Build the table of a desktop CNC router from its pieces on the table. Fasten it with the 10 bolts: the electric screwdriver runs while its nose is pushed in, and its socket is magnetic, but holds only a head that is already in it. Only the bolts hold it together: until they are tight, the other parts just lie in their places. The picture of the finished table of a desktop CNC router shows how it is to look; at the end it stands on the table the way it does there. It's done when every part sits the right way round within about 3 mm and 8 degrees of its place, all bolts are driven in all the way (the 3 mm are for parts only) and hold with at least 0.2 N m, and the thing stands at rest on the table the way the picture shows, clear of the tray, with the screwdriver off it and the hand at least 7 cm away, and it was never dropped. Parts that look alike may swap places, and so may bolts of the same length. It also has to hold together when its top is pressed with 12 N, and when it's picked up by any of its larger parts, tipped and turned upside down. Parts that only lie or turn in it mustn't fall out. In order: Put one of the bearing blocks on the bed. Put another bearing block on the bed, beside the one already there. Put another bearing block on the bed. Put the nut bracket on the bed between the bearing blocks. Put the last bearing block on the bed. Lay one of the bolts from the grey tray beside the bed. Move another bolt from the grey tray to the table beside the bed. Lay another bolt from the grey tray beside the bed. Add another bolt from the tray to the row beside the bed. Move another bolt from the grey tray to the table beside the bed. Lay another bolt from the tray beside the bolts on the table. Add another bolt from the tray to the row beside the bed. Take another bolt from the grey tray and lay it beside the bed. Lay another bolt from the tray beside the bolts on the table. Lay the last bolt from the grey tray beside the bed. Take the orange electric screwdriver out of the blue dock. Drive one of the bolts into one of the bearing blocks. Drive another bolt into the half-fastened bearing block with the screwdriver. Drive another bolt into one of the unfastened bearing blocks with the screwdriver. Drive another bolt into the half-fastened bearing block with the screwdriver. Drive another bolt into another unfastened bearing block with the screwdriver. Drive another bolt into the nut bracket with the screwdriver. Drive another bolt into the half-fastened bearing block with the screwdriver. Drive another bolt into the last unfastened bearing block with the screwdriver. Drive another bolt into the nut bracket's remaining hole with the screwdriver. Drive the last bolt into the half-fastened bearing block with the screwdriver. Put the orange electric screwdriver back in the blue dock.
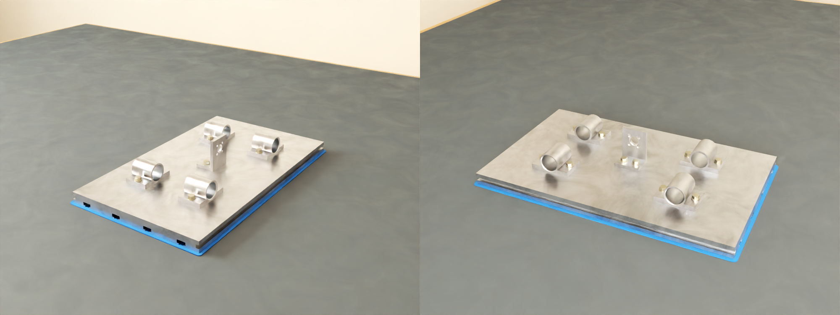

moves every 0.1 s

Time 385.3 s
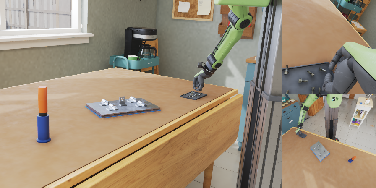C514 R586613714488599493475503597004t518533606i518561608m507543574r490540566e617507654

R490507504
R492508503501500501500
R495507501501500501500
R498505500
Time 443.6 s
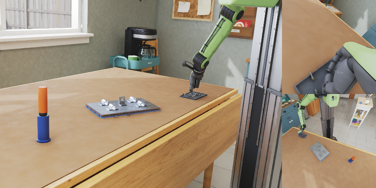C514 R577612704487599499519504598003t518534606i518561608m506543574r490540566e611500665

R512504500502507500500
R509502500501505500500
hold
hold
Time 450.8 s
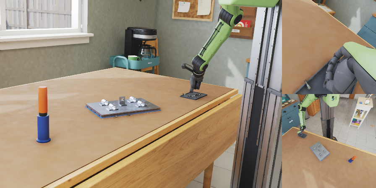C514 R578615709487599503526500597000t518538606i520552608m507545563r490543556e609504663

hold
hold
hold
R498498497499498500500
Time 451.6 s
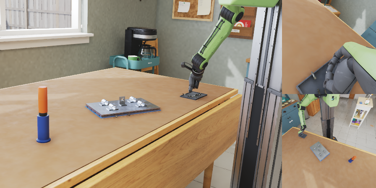C514 R575613702488599499518503598000t518539606i520552608m507545563r490543556e611501665

R483490472496492500500
R479489468496492500500
R476490464496492500500
R471490464497494501500
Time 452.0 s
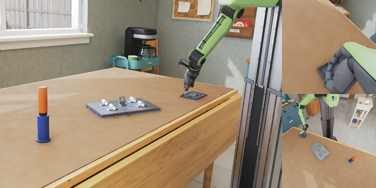C514 R566608688489599492507509599000t518539606i520552608m507545563r490543556e612498667

R465489465498495502500
R461489468499497503500
R460490471499498503500
R458490473500500504500
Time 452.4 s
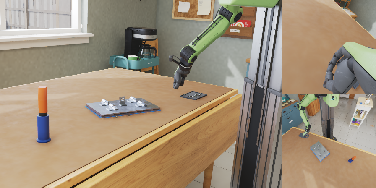C514 R549603674485598490502510599000t518539606i520552608m507545563r490543556e609501665

R456489475500502504500
R455488478500504504500
R454489481500505504500
R454489482500507504500
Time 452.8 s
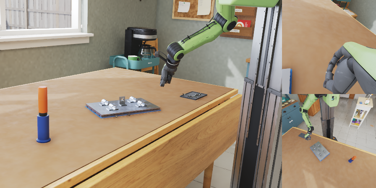C514 R532599665480598491507510599000t518539606i520552608m507545563r490543556e602511660

R454488481499508504500
R454488480498509504500
R454489480497510504500
R455490478496511503500t501503498
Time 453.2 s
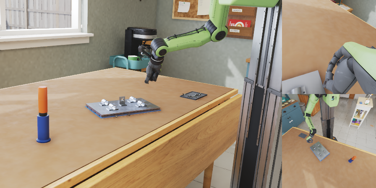C514 R510593655472596492521514597000t518539606i520552608m507545563r490543556e590522651

R456489476495511502500
R457490474494512502500
R459492472493512502500
R461494468492512501500
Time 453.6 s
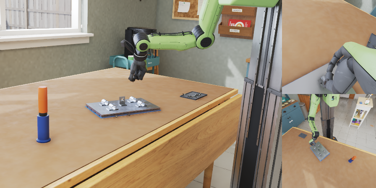C514 R492589643468594488538524589000t518538606i520551608m507545563r490543556e573530638

R463495464491513499500
R469499460491513498500
R475505457490514497500
R485513456491514496500
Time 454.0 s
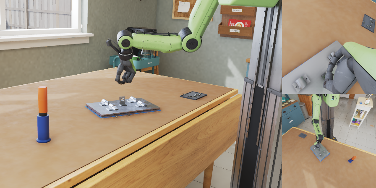C514 R480590625469593481556534576000t518538606i520551608m507545563r490543556e556533623

R494520456492514495500
R505526460494514494500
R513530467495513494500
R519530474497510495500
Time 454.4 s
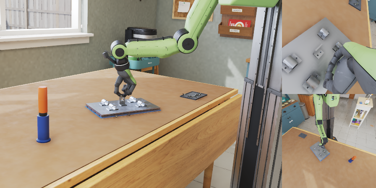C514 R484602609473594480573534560000t518538606i520551608m507545563r490543556e550534610

R522526480498508495500
R522523486499507496500
R520521489500506496500
R518518492500505497500
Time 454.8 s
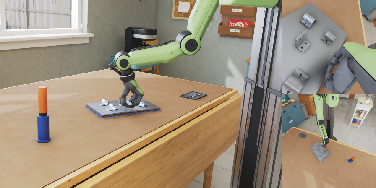C514 R493612604477596481580529552000t518538606i520551608m507545563r490543556e553535606

R516514494500504498500
R511508497500503498500
R505503499
hold
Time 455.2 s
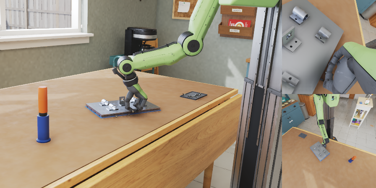C514 R497615603479596482582527549000t518538606i520551608m507545563r490543556e554536604

hold
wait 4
R499501500
R498502500
R498503500
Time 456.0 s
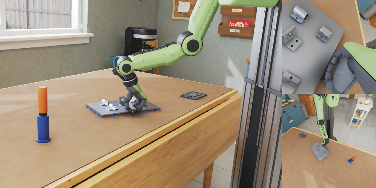C514 R497615603479596482582527550000t518538606i520551608m507545563r490543556e554535604

R499504500
R500504500
R500503500
R500502500
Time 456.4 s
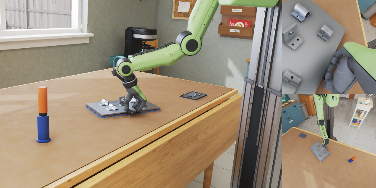C514 R497617603479596482582528549000t518538606i520551608m507545563r490543556e553535604

R500502500
Rt500502499i500498498
Rt499500500i500499500
Rt500498500i500502500
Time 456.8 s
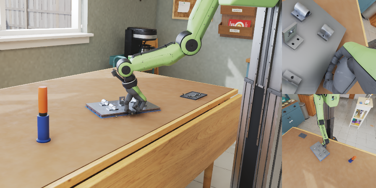C514 R497617603479596482582528549000t518538606i520552608m507545563r490543556e553535604

Rt500497500i500503500
Rt501496500i500505500
Rt500499500
hold
hold
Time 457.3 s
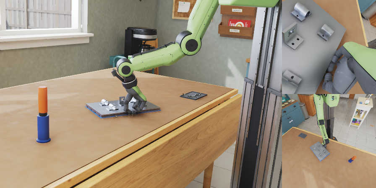C514 R497617603479596482582528549000t518536606i520556608m507545563r490543556e553535604

Ri500502501
hold
hold
hold
hold
hold
hold
hold
hold
hold
hold
hold
hold
hold
hold
hold
hold
hold
hold
hold
hold
hold
hold
hold
hold
Ri500501501
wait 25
Ri499502500
hold
hold
Ri500501500
hold
hold
Ri500500501
hold
Ri501500501
R500501499
Ri501500500
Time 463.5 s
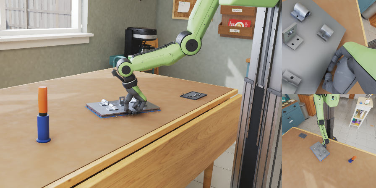C514 R497617603479596482582527549000t518536606i520557608m507545563r490543556e553535604

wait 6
Ri499500500
hold
hold
Ri500500501
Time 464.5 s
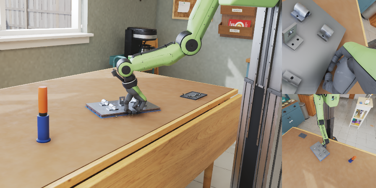C514 R497617603479596482583527549000t518536606i520556608m507545563r490543556e553535604

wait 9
Ri500500499
hold
hold
hold
R499499499
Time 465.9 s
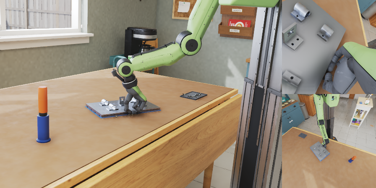C514 R497617603479596482582527549000t518536606i520556607m507545563r490543556e553535604

R497494498499499500500i501501501
R494488495499498500500i500503501m500499502r500499502
R489484491498497500500i499503500m500499506r500499505
R484482488497495499500m500499507r500498506
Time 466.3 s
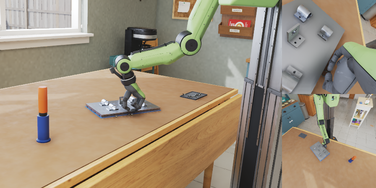C514 R494613601479596480581528551000t518536606i520558608m507544565r490542558e552535603

R479479485496493499500m500500506r500498506
R474476483495492499500t499500500i499500500m500500505r500499505
R471470485495490499500m500500504
R471466491495488499500r500500502
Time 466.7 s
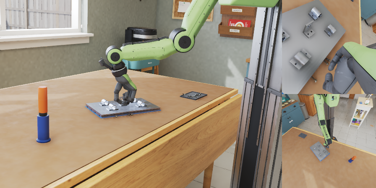C514 R486604594483595473576530558001t518536606i519559608m507543572r490540565e544531600

R473464504496486499500
R478467520498486500500
R490479536502489501500
R502492547505492502500
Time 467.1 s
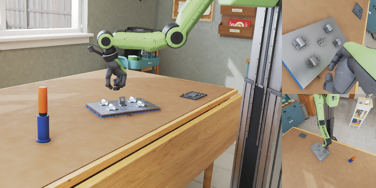C514 R475589601490594467562531572001t517535606i518559608m507543574r490540566e537528604

R512501549506495502500
R518505548507496502500
R521506547508497502500
R521506547509498503500
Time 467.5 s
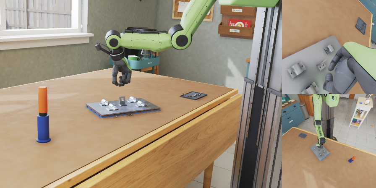C514 R480590619490596475557527578001t517535606i518559608m507543574r490540566e546531617

R521506545509498503500
R523506544509497502500
R524506544509496502500
R525505544509496502500
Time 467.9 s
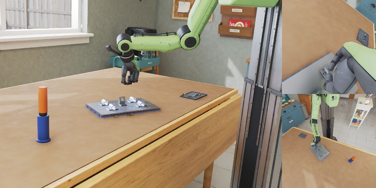C514 R490593641486598488552518584001t517535606i518559608m507543574r490540566e557531630

R526502544509495503500
R527501543509494503500
R529501543509493502500
R531501542509492502500
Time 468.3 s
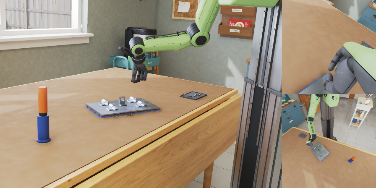C514 R499594658483598498545509589001t517535606i518559608m507543574r490540566e570528643

R532499541509490503500
R534498539508489503500
R536499537507487502500
R538500534505485501500
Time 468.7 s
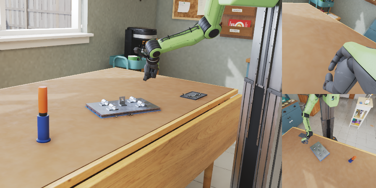C514 R514594678478597508528499596001t517535606i518559608m507543574r490540566e585518657

R542502530502483500500
R545505525499483500500
R547507520496485499500
R547508516494488498500
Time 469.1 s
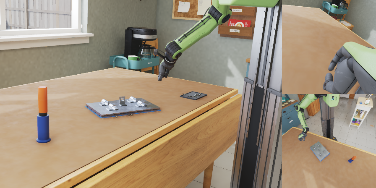C514 R530596689476597503506498600001t517536606i518559608m507543574r490540566e598501670

R548509515493491498500
R549510514492493497500
R549511514492496498500
R549511515492499498500
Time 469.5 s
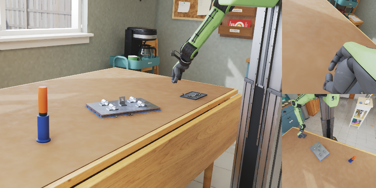C514 R553601697481597488493511599001t517536606i518559608m507543574r490540566e603489674

R547510515493501499500
R543509515494502499500
R539507513496503499500
R536506511497504499500
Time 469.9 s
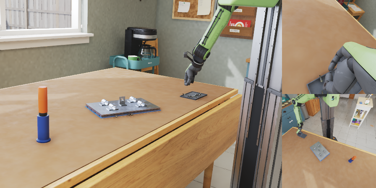C514 R571605703482596480496520598001t517536606i518559608m507543574r490540566e609488673

R531506509497504500500
R527505507498504500500
R523504506498504500500
R518503504
